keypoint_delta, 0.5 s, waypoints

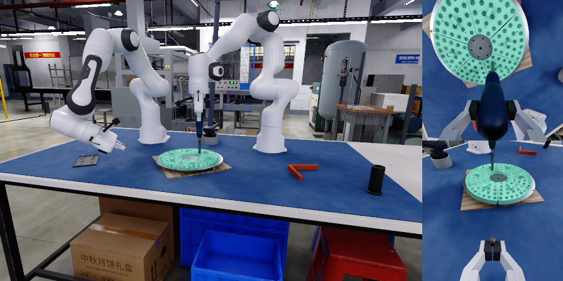R -383 286 1008, 85 47 25, 29 0 -96, 2. L -54 171 1109, 2 100 0, -3 0 100, 36. Camera 380, 0 24 97, 100 -1 0

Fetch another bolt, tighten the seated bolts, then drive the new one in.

R546523500526436495523435503 L501503500499501490498501509
